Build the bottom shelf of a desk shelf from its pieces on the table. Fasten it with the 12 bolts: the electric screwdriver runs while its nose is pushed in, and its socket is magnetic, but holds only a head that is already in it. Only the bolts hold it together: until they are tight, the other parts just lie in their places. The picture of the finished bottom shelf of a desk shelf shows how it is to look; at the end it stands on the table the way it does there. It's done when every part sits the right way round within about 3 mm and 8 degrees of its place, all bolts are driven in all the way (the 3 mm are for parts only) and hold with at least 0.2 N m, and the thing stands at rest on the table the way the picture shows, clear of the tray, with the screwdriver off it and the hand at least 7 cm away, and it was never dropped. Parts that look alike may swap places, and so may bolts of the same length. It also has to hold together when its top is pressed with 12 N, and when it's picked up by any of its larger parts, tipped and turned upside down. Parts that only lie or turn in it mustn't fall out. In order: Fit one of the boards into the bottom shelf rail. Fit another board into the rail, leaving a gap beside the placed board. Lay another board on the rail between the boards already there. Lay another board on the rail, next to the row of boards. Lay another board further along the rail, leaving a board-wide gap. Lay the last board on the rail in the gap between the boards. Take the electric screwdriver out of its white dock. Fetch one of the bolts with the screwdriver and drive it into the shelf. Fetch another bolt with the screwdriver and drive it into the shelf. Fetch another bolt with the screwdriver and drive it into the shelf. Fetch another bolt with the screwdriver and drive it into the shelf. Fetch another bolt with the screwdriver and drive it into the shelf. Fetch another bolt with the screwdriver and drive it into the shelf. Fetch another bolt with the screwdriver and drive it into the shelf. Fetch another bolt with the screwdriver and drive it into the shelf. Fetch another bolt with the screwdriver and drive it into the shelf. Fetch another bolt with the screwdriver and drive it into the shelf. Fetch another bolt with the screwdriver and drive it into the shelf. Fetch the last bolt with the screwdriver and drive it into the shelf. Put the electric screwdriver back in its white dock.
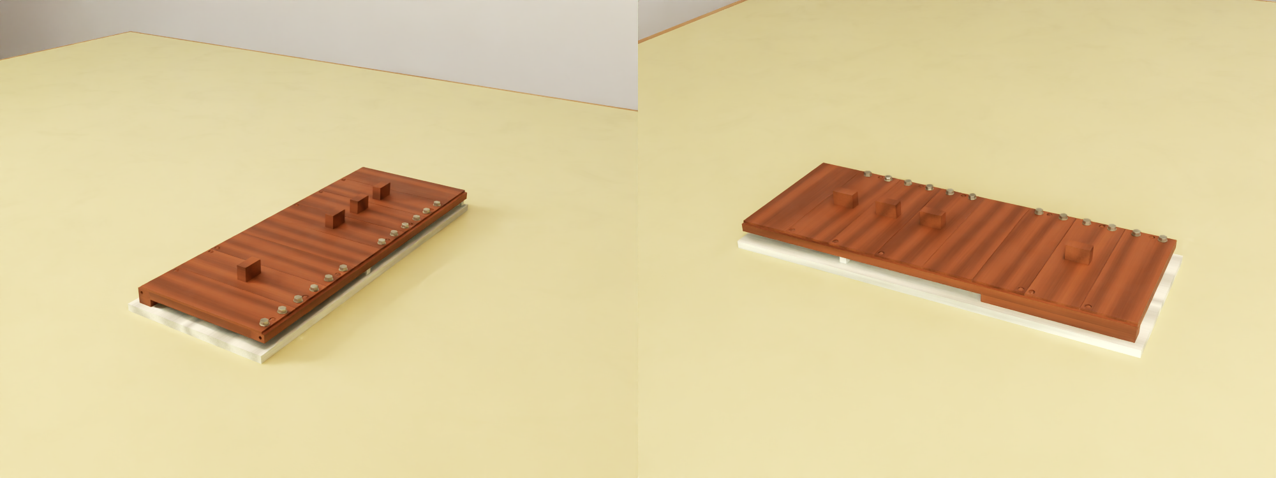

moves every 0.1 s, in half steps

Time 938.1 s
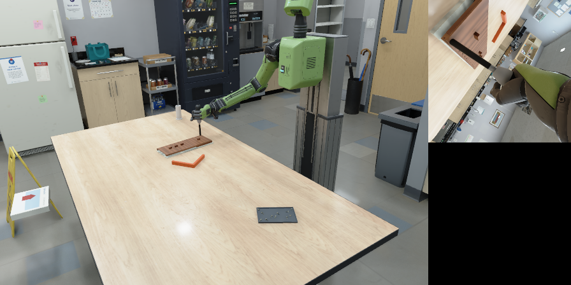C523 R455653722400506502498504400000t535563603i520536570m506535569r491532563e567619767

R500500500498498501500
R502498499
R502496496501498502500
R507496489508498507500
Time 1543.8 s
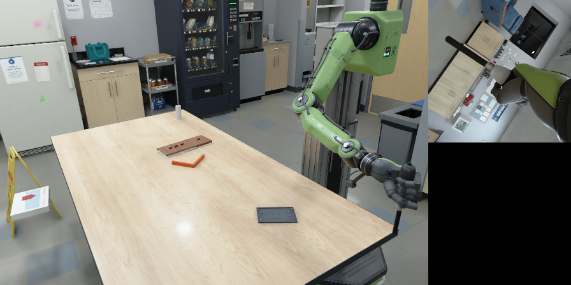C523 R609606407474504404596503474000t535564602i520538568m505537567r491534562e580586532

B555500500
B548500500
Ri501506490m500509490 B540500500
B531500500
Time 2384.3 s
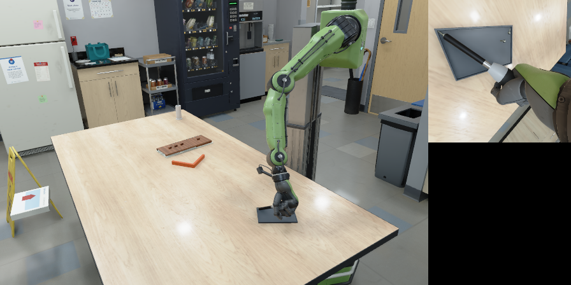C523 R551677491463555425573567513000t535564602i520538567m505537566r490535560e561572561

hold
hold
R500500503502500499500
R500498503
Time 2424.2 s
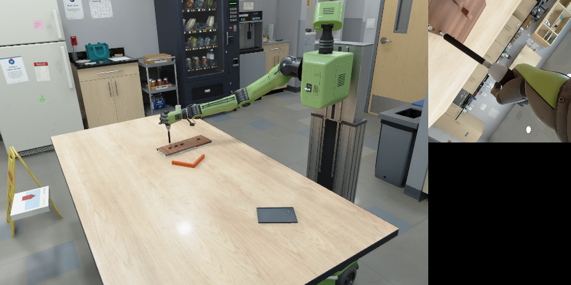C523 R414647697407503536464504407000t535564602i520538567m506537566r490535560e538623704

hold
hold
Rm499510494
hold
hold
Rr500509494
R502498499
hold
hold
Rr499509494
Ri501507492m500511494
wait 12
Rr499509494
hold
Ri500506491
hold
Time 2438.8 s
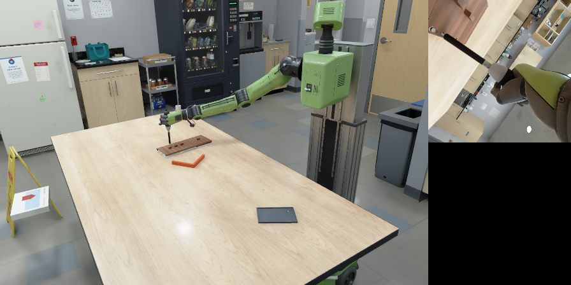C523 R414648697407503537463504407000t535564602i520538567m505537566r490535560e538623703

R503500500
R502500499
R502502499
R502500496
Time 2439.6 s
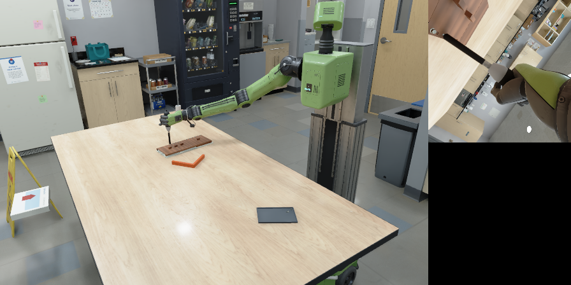C523 R414649697407503537463504407000t535564602i520538567m505537566r490535560e538624703

R496500508
R498500507500502500500e496498495
R501500502500500500500
R508500497500496500500
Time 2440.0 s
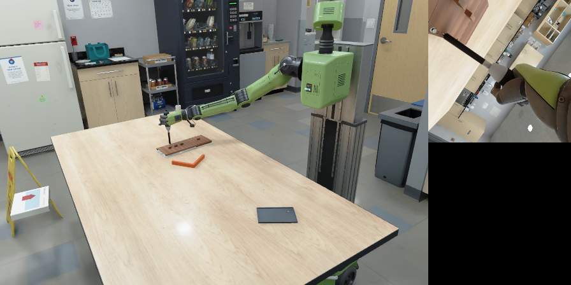C523 R414649697407504538462503407000t535564602i520538567m505537566r490535560e537623702

R511500491500494500500
R508498494
R500500497
R492502499499504498500
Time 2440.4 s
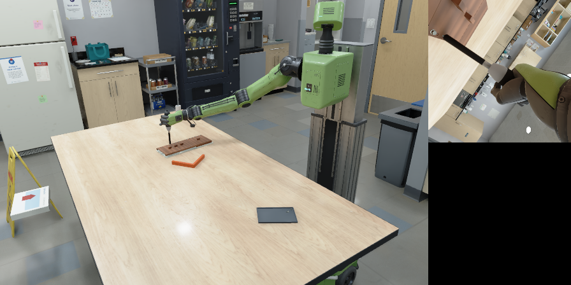C523 R414648697407503536464503407000t535564602i520538567m505537566r490535560e538623703

R487502500499508498500
hold
hold
R503502500500498500500
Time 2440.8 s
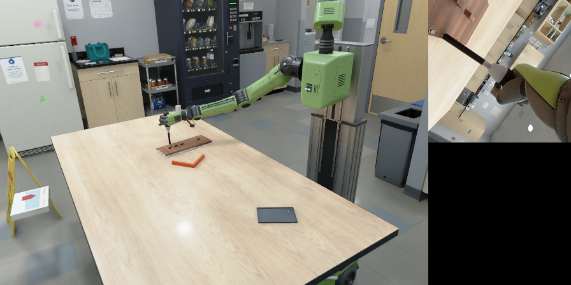C523 R414649697408504539461504408000t535564602i520538567m505537566r490536560e537624702

R504502502498496501500
Rr499509493
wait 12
Rr500509493
hold
Ri501507492
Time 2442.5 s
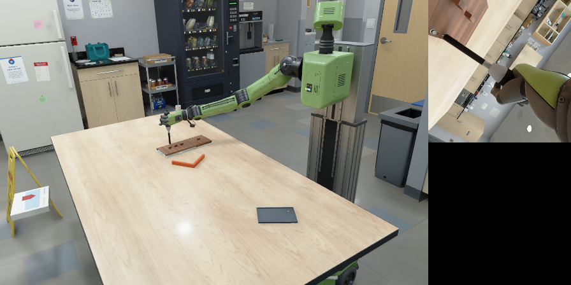C523 R414649697407503537463503407000t535564602i520538567m505537566r491535559e538623703

hold
hold
Rr499509494
hold
hold
hold
hold
hold
hold
hold
Ri500507491
hold
hold
hold
hold
hold
hold
hold
hold
Ri501506491
hold
hold
Rm501510493
hold
hold
hold
hold
Rm500510494
hold
hold
Rm499510494
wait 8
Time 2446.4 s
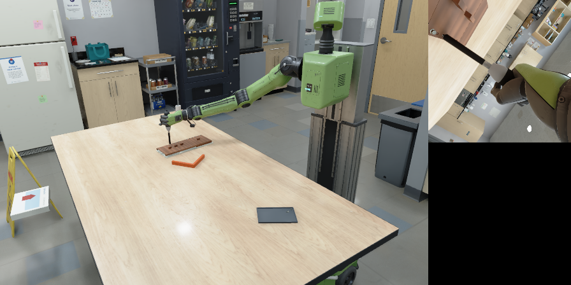C523 R414649697407503537463503407000t535564602i520538567m506537566r490535560e537623703

hold
hold
hold
hold
hold
Ri501507492m501511494
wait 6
Rm499510494
hold
hold
hold
hold
hold
Ri501506491
hold
hold
hold
R497504502500502500500r500509493
R495508504
R495510504500502500500
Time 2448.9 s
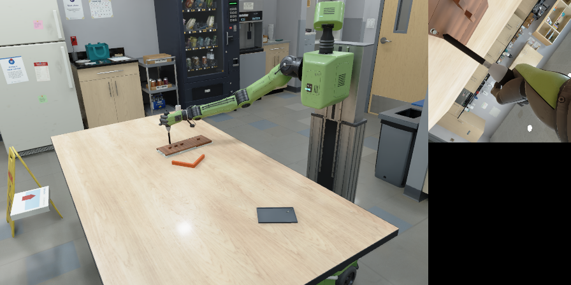C523 R414649697407503538462503407000t535564602i520538567m505537566r491535560e537624702

R495510504500502500500
hold
R496508501m501510494
hold
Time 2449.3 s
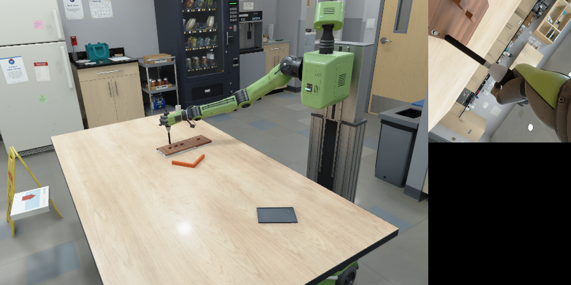C523 R414649697408504539462503408000t535564602i520538567m505537566r491535559e537624702

R496508501
hold
Rr499509494
R496508501
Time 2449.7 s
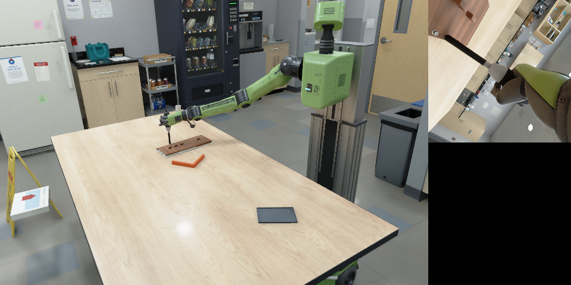C523 R414649697408504539462503408000t535564602i520538567m506537566r491535559e537624702

Ri500507491m499510494
hold
R496508501
hold
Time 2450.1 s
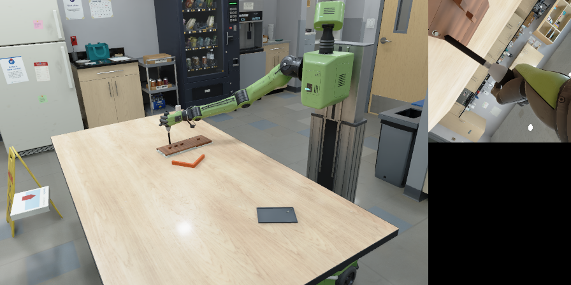C523 R414650697408504539462503408000t535564602i520538567m505537566r490535560e537624701

hold
hold
hold
R497508502
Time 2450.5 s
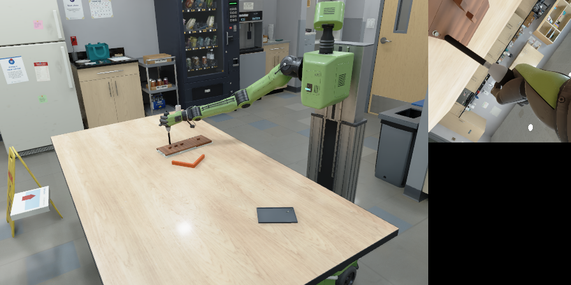C523 R414650697408504539462503408000t535564602i520538567m505537566r490535560e537624701

hold
hold
hold
R496508501
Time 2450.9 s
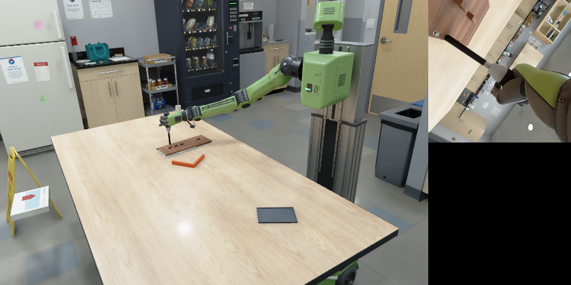C523 R414650697408504539462503408000t535564602i520538567m505537566r490535560e537624701

Ri501507491m501510494
hold
hold
hold
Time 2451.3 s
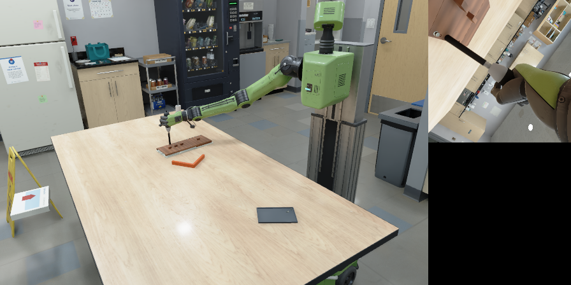C523 R414650697408504539461503408000t535564602i520538567m506537566r490535560e537624701

hold
R497508502
Rm500510494
R496508501
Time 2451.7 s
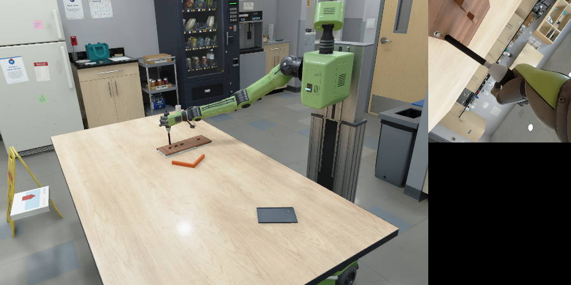C523 R414650697408504539462503408000t535564602i520538567m506537566r490535560e537624701

hold
Ri501506491
Rm499510493
hold
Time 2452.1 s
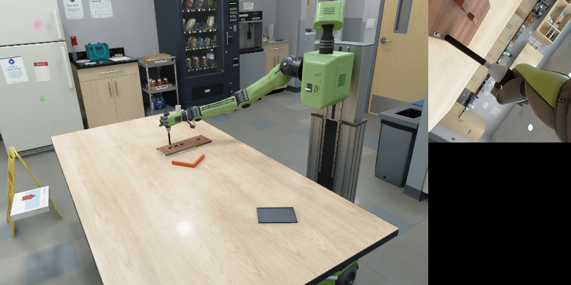C523 R414650697408504538462503408000t535564602i520538567m506537566r490536560e537624701

Rr499509493
hold
hold
hold
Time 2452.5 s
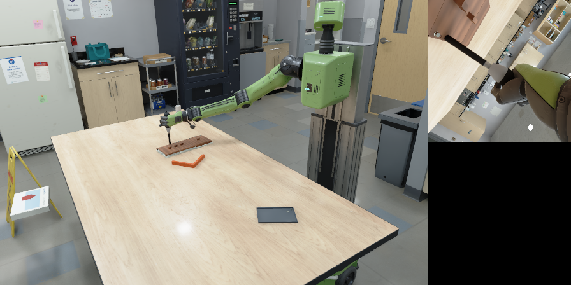C523 R414650697408504539462503408000t535564602i520538567m505537566r490535560e537624701

hold
hold
hold
Rm501510494
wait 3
R496504501
R497500500
R500498500
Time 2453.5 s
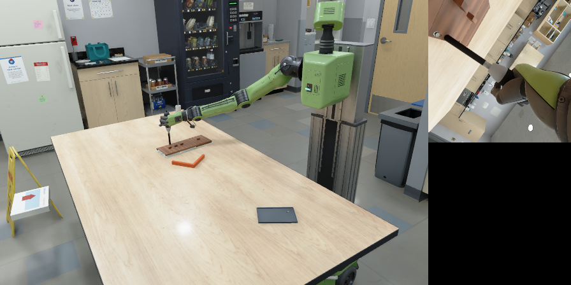C523 R414650697408504538462503408000t535564602i520538567m506537566r490535560e537624702

R500498497503498500500r500509493
R500498487508498501500
R500498477518500501500m499511494
R501498469526500500500
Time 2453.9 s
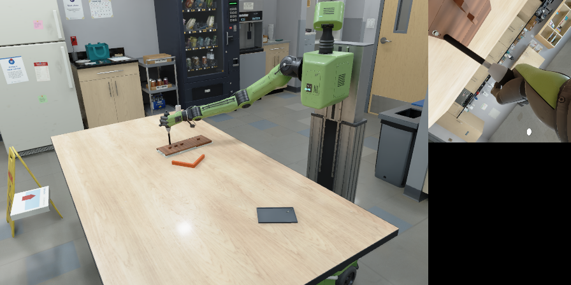C523 R414649696407502538463507408000t535564602i520538567m506537566r491535559e538624702

R501498466527500499500
R500500464527500499500
R500502464528500501500
R502504463528500501500
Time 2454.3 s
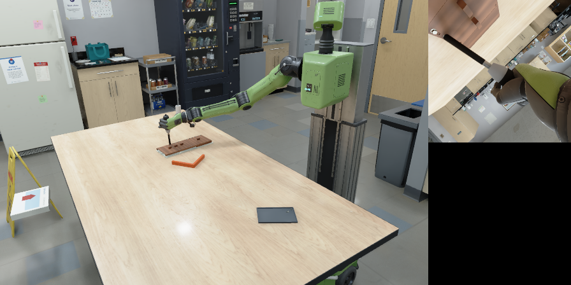C523 R414649688408493538462528412000t535564602i520538567m505537566r491535559e538627700

R500506464528500501500
R500506467527498499500r499509494
R499506470524498499500
R501500482514498499500
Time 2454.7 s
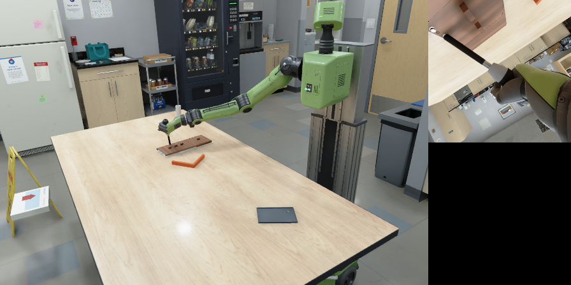C523 R414650680407486535462545419000t535564602i520538567m505537566r490535560e538629695

R501494494
R497486500500500500500m500510494
R493482501498502501500
R494488499
